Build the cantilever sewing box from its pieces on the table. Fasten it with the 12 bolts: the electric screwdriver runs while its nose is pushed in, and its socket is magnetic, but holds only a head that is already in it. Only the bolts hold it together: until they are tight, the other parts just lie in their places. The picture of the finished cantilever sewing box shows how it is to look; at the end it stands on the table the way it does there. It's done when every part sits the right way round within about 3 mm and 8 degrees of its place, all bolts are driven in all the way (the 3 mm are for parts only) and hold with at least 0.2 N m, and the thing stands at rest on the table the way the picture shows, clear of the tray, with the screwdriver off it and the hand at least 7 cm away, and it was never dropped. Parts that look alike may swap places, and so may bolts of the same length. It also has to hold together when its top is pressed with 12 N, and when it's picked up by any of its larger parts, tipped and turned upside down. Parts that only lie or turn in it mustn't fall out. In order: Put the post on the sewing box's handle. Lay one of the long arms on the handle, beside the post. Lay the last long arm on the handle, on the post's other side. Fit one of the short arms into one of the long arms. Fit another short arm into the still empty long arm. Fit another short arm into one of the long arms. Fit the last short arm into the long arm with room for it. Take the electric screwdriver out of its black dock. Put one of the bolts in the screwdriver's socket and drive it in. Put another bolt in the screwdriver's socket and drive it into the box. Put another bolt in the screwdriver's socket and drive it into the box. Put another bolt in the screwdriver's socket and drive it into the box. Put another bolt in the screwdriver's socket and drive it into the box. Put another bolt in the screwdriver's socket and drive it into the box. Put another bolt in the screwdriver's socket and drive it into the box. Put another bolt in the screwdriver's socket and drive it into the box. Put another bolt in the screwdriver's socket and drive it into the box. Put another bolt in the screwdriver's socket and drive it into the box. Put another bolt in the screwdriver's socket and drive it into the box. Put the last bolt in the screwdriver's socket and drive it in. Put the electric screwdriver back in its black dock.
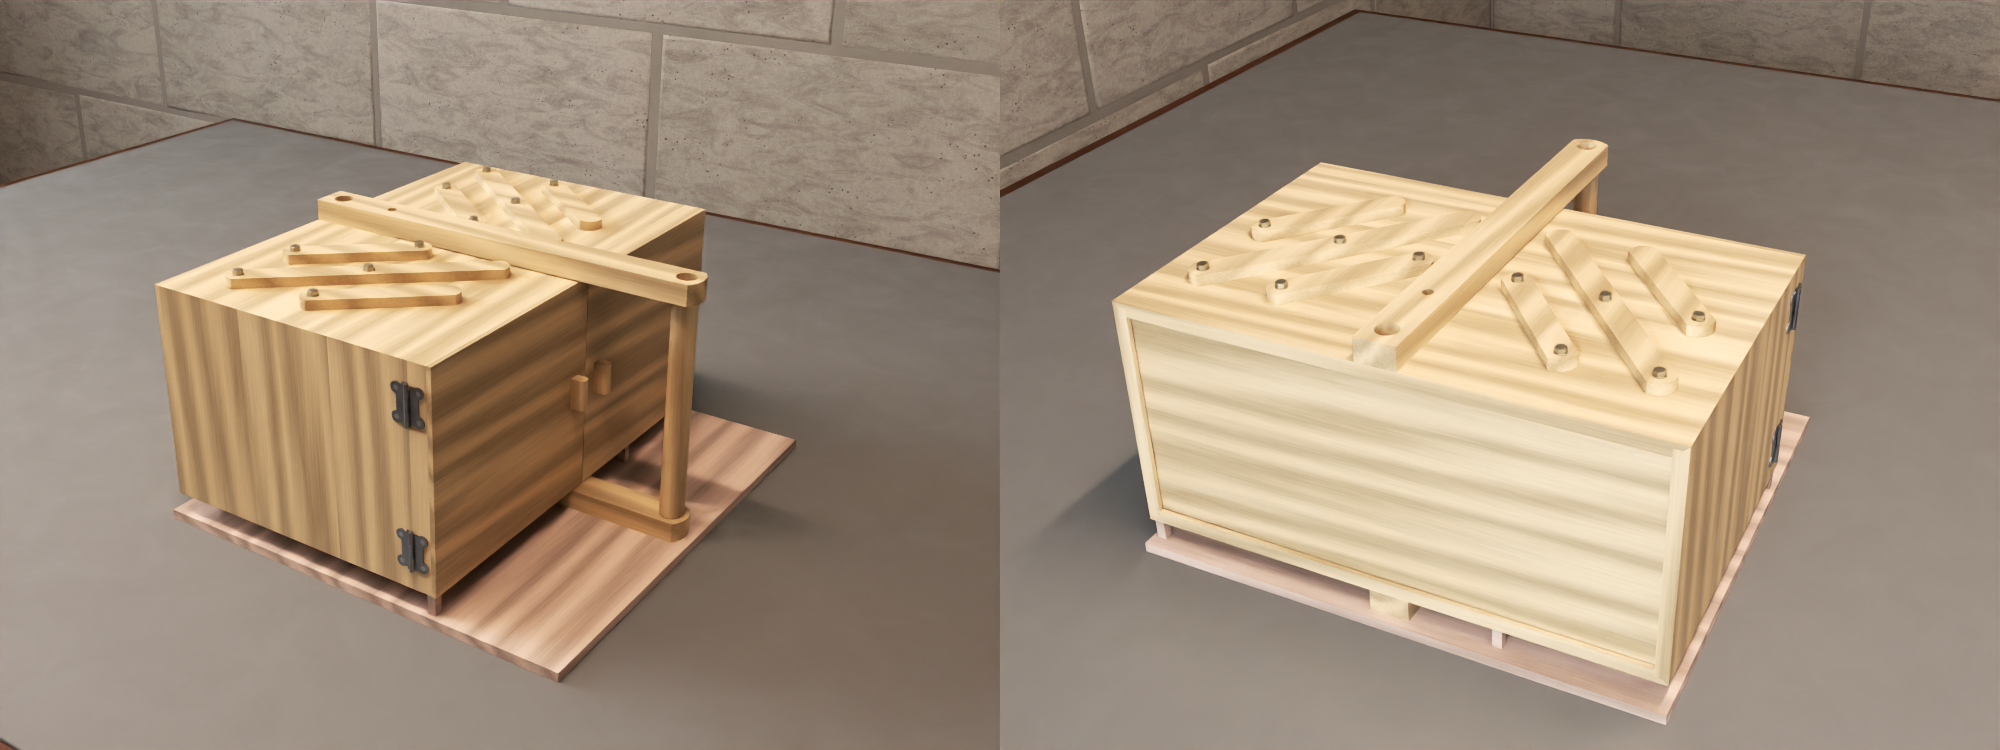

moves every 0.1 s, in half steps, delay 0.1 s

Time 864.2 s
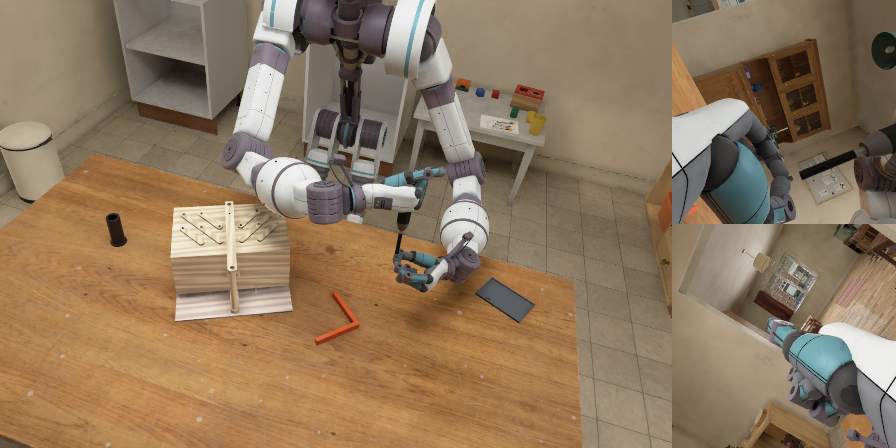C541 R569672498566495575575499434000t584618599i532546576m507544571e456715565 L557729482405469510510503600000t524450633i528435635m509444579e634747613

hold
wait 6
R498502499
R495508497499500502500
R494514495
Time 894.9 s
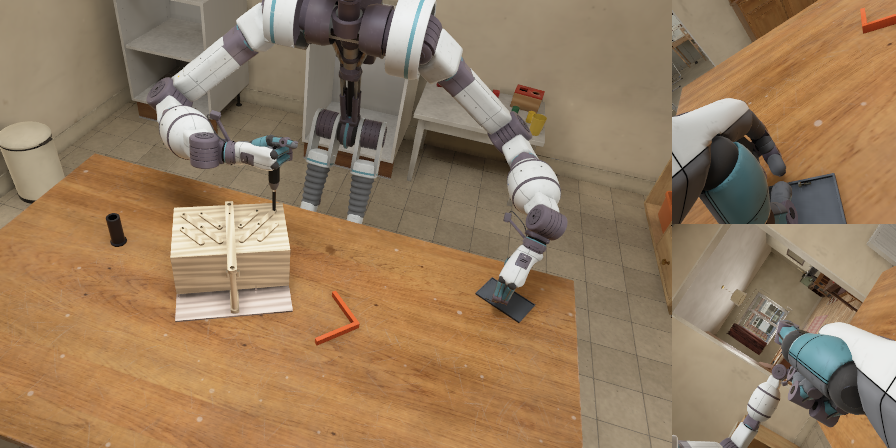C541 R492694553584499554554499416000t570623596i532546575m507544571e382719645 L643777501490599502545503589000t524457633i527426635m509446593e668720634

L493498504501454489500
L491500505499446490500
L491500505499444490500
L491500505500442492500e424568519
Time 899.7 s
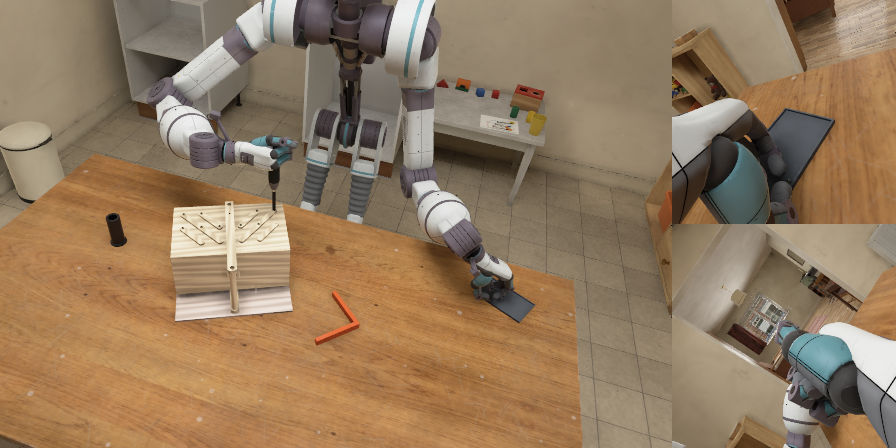C541 R492694553584499554554499416000t570623596i532546575m507544571e382719645 L640784504506599490402504479000t524457633i527426635m509446593e595761615

L511504503t500501501
L511502503
L511502501
L511504501
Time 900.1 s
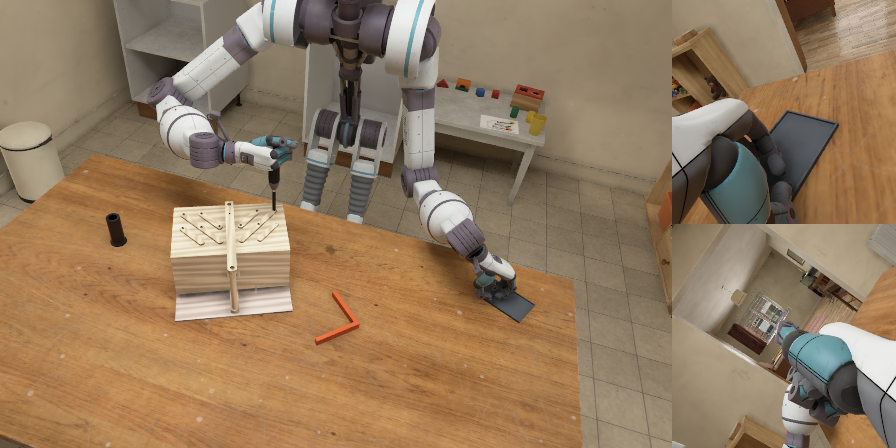C541 R492694553584499554554498416000t570623596i532546575m507544571e382719645 L642784505506599490402503479001t524457633i527426635m509446593e596761615

L511504501
L511504503
L509502501
L504498499
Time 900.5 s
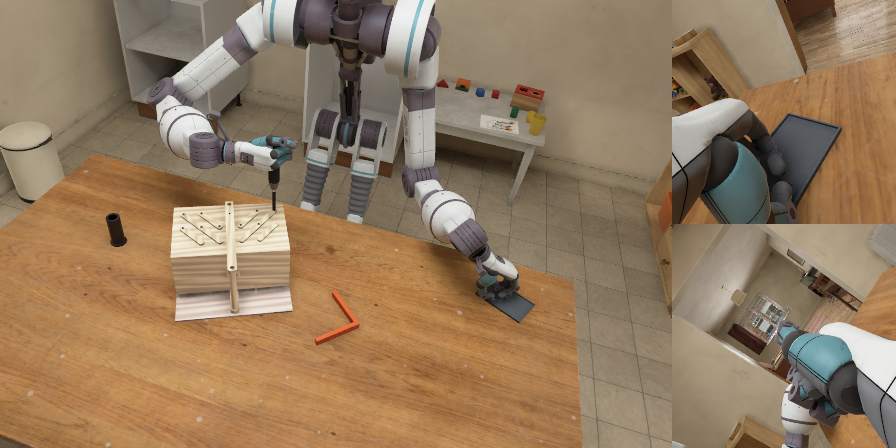C541 R492694553584499554554498416000t570623596i532546575m507544571e382719645 L644784505506599490402504479001t524457633i527426635m509446593e597761615

L500490500t500497500i500503500
L497482503t500498499i500502499m500500499
L493478511t500496498i500503499m500500496e508500506
L491476517t500496499i500503499
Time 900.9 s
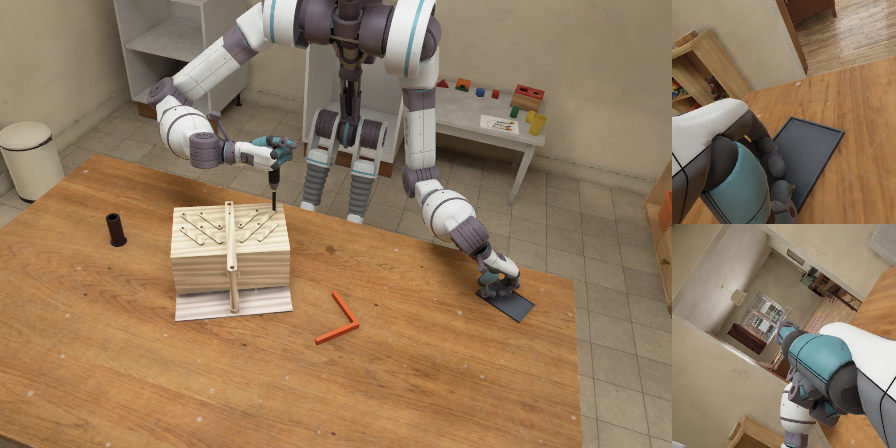C541 R492694553584499554554499416000t570623596i532546575m507544571e382719645 L644782506506599490402504479000t524455633i527428634m509446592e598761615

L491480517t500497499m500500496
L493484511m500500496
L495492506t500498500i500502500m500500496
Lt500498500m500500496
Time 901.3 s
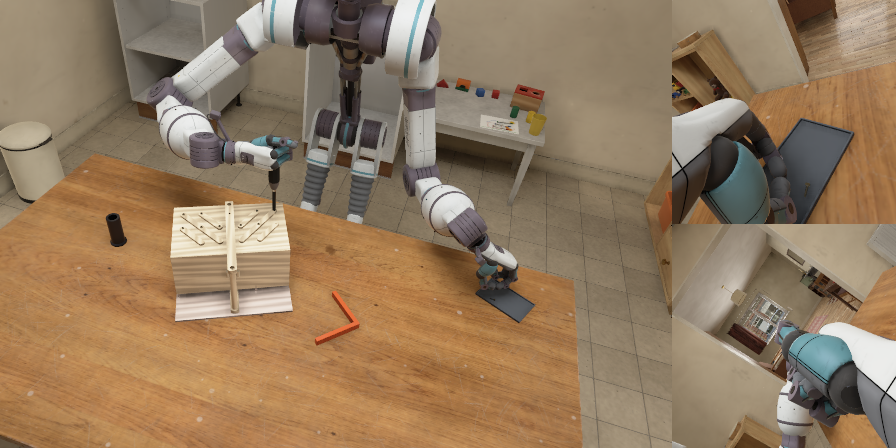C541 R492694553584499554554499416000t570623596i532546575m507544571e382719645 L643778509506599490402504479000t524452632i527431634m509446587e598761617

Lt500502502i500498502m500500503
L500500500
hold
Lm500500505
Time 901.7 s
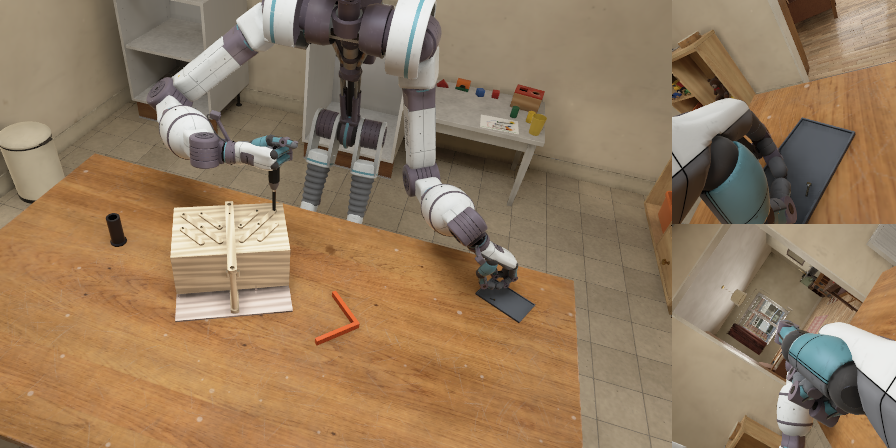C541 R492694553584499554554499416000t570623596i532546575m507544571e382719645 L643777509506599490402504479000t524453633i528430636m509446588e598761618

hold
hold
hold
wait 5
L499500498500504500500t500502500i500499500
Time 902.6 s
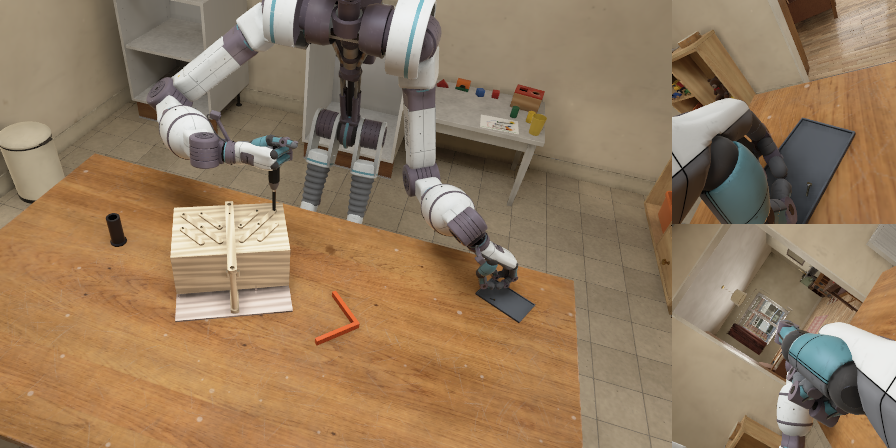C541 R492694553584499554554499416000t570623596i532546575m507544571e382719645 L643777509506599490402504479000t524454634i528429636m509446593e598761618

L499500498500510500500
L501500498500522500500t500501500
L503502497500532500500
L503502497500544500500
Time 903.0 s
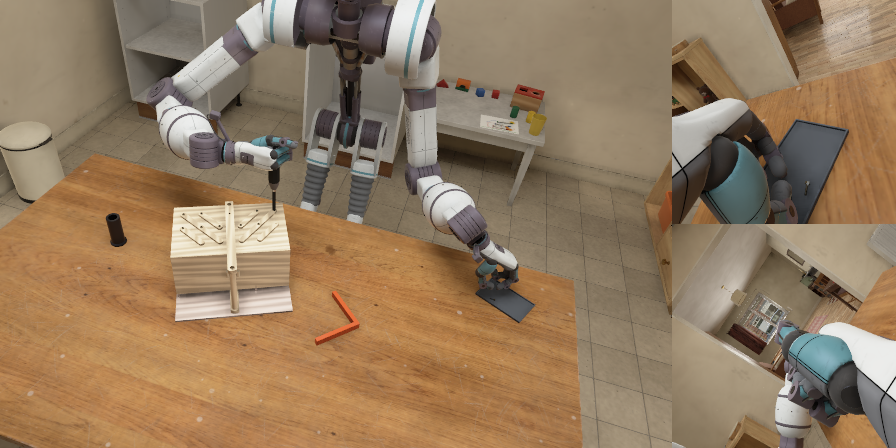C541 R492694553584499554554499416000t570623596i532546575m507544571e382719645 L643777509505599490401504490000t524455634i528429636m509446593e600761620

L505500496498552501500e561486561
L505498496498558501500
L506500494499560502500
L506500492499560502500
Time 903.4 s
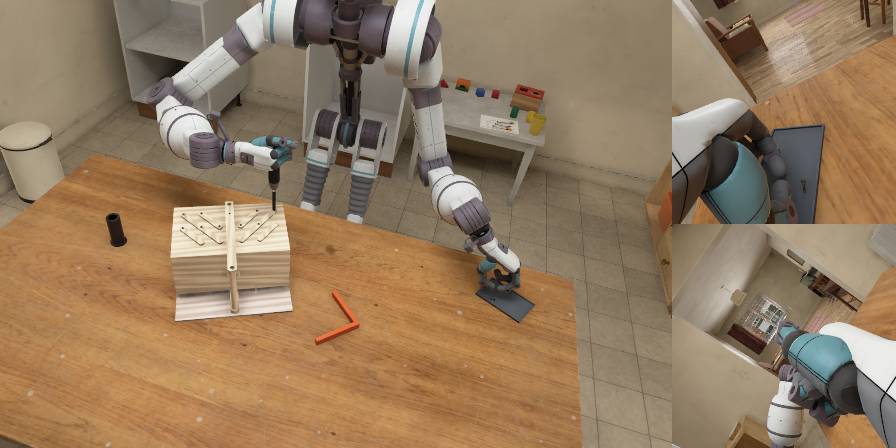C541 R492694553584499554554499416000t570623596i532546575m507544571e382719645 L643777508501599489404504527000t524455634i528428636m509446593e612758631

L506500494498558501500e582462554
L505500494498558501500
L505498494499560502500
L506498494499560502500
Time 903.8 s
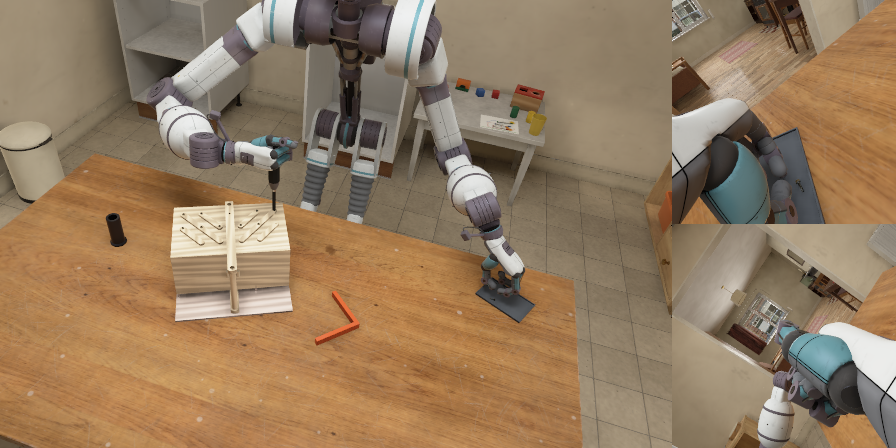C541 R492694553584499554554499416000t570623596i532546575m507544571e382719645 L644778506497600491423504563000t524455634i528428636m509446593e628751641

L506500494499560502500
L506500494499560502500
L506498492499560502500
L506498492499560502500
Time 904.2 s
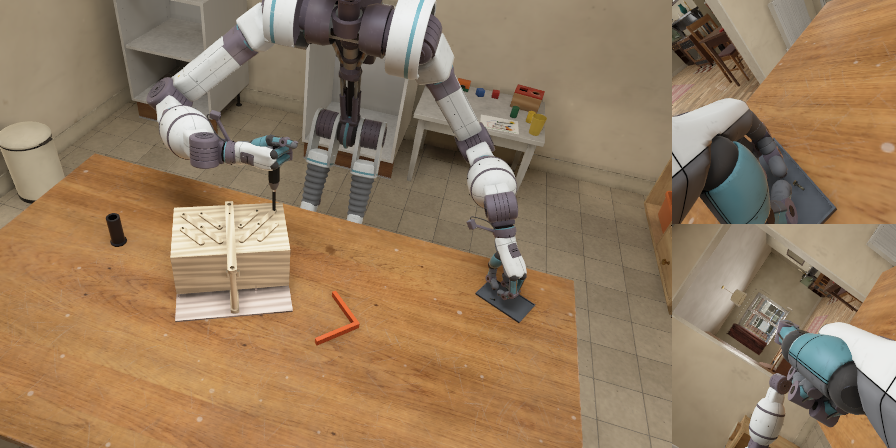C541 R492694553584499554554499416000t570623596i532546575m507544571e382719645 L645777505493600493456503590000t524455634i528428636m509446593e646739647

L504498493499560502500
L506498494499558504500
L506498492499558504500
L506500492499560502500
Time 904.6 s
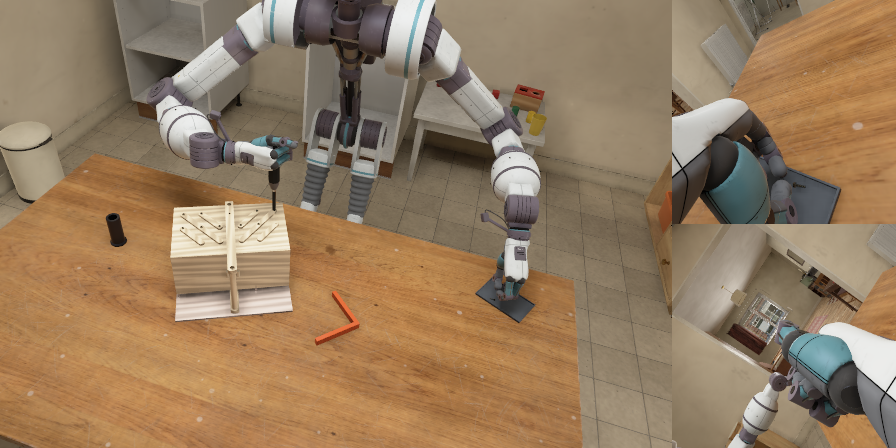C541 R492694553584499554554499416000t570623596i532546575m507544571e382719645 L645777504491599497496503600000t524455634i528428636m509446593e664722646

L504500493499560502500
L504500493501554502500
L504498493501546502500
L503498495501536502500
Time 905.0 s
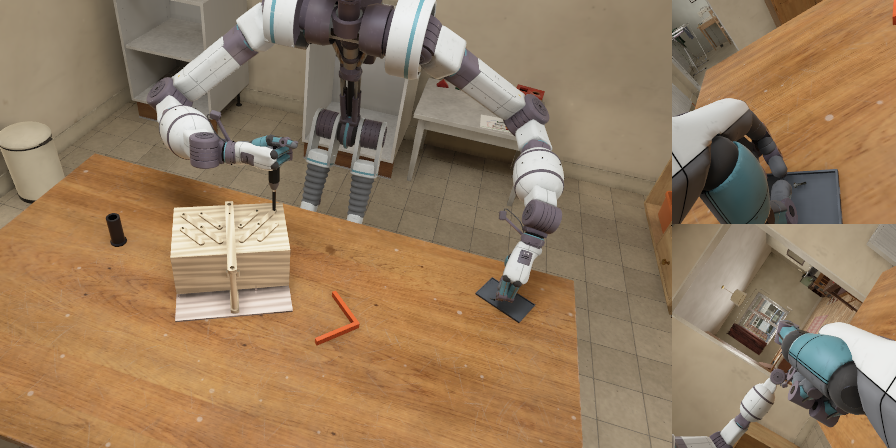C541 R492694553584499554554499416000t570623596i532546575m507544571e382719645 L646777503490600501536503593000t524455634i528428636m509446593e678705637

L501500496501526502500
L501500496501514502500
L501500498501506502500
hold
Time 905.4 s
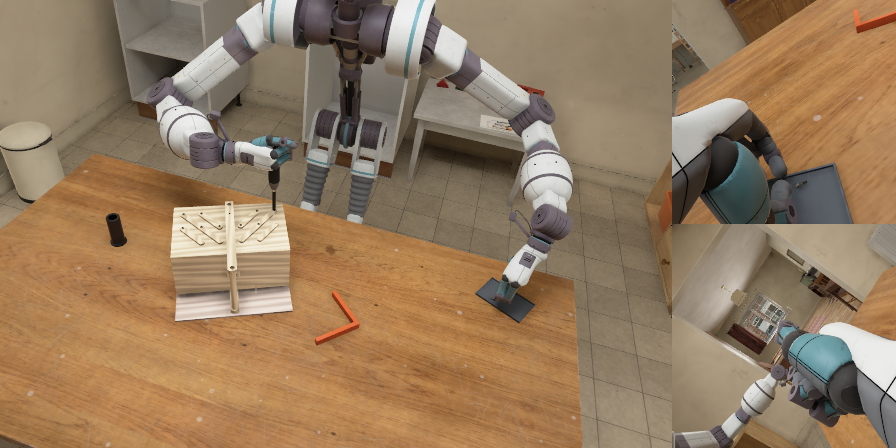C541 R492694553584499554554499416000t570623596i532546575m507544571e382719645 L646777502489599502550504587000t524455634i528428636m509446593e680702632

hold
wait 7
L496504501
L492508502
L484514503
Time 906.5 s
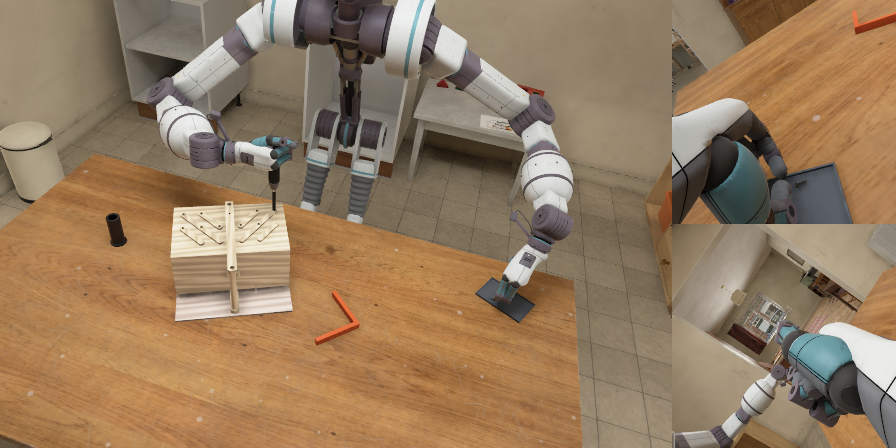C541 R492694553584499554554499416000t570623596i532546575m507544571e382719645 L646777502489599502550504586000t524455634i528428636m509446593e680702632

L480520502
L482524501
L487520500
L494516500
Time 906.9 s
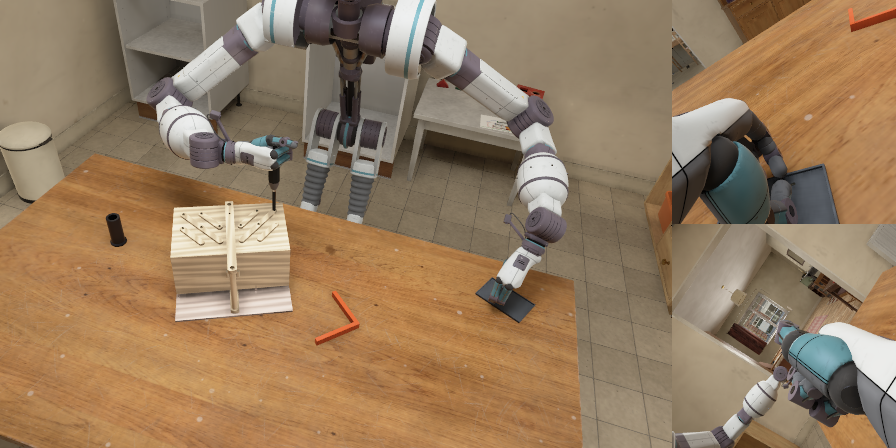C541 R492694553584499554554499416000t570623596i532546575m507544571e382719645 L643781503489599503550503586000t524455634i528428636m509446593e679704632

L498512501
L500510500
L499506498
L501504502
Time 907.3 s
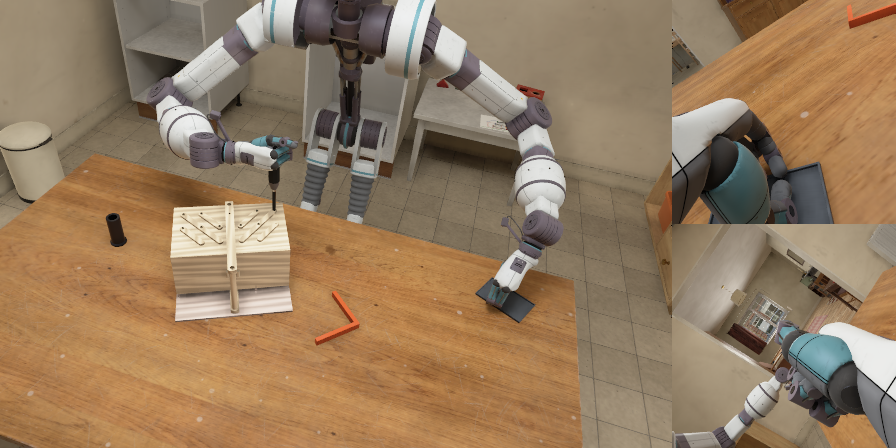C541 R492694553584499554554499416000t570623596i532546575m507544571e382719645 L642783503489599502550504586000t524455634i528428636m509446593e678705631

L504502505i499500500
L505504509
L505504509
L505504509i500499500
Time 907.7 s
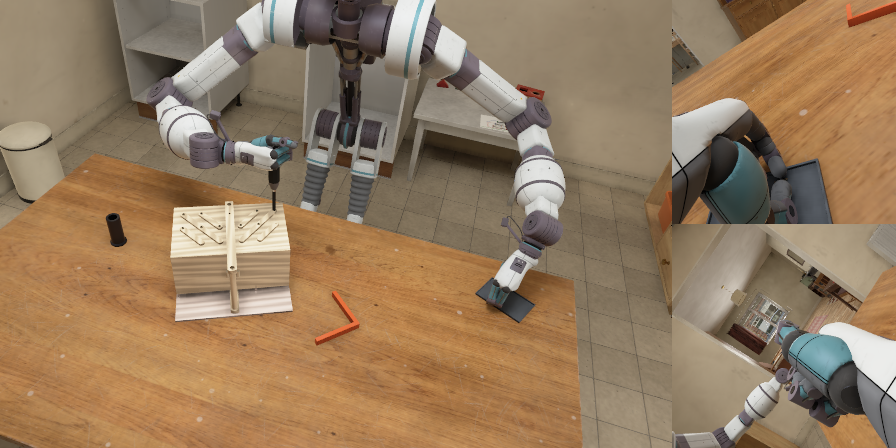C541 R492694553584499554554499416000t570623596i532546575m507544571e382719645 L642784504489599502550504586000t524455634i527429636m509446593e678705632

L505504509
L504504507
L504502507
L504502507
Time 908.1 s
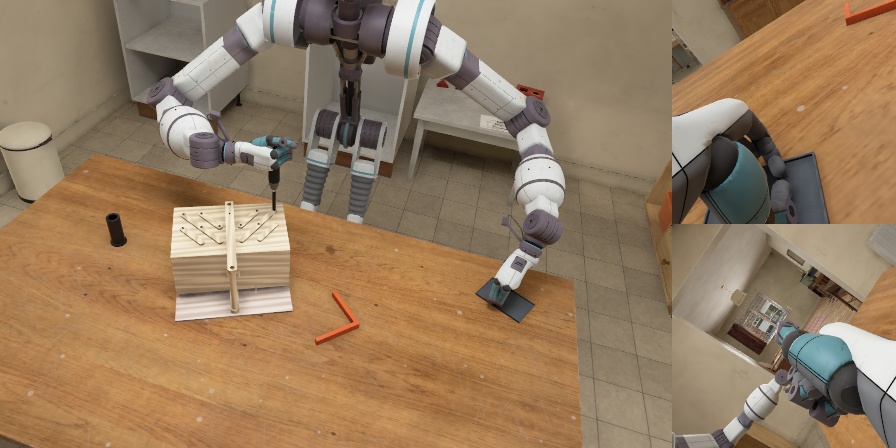C541 R492694553584499554554499416000t570623596i532546575m507544571e382719645 L644785506489599502550504586000t524455633i527428636m509446593e678705634

L504502507
L504498505
L502494501i500501500
L501486498t500499499i500502499
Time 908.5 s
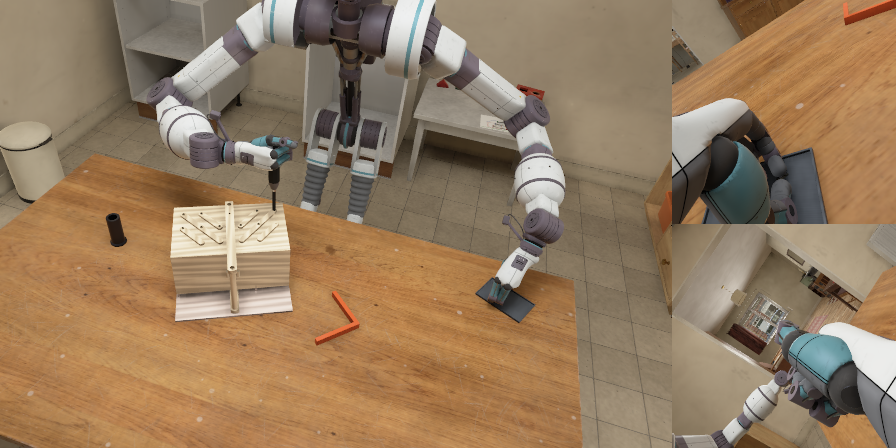C541 R492694553584499554554499416000t570623596i532546575m507544571e382719645 L644785507489599502550504586000t524455633i527428636m509446593e678705636

L503480497t500497498i500503498m500500498
L509476495t500496498i501504498m500501496
L517474495
L519478494m500500496
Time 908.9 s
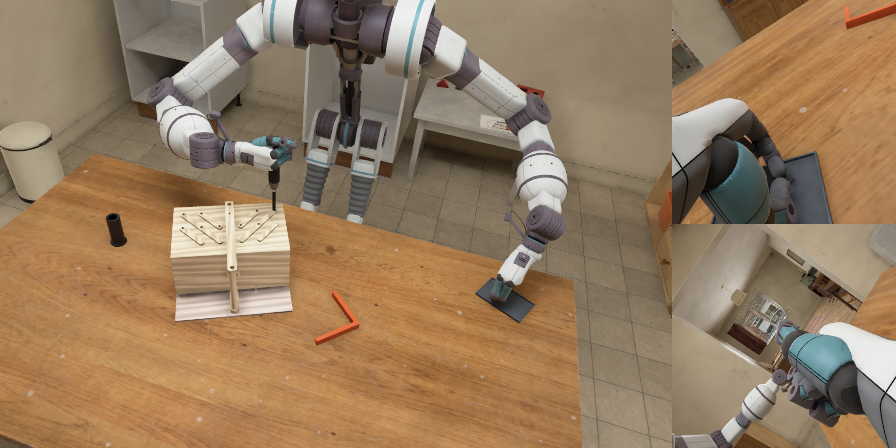C541 R492694553584499554554499416000t570623596i532546575m507544571e382719645 L645781507489599502550504586000t524452632i527431634m509446591e679704636

L516486497t500502502i500498502m500500503
L510492497i499497502m500499504
L504496499
hold
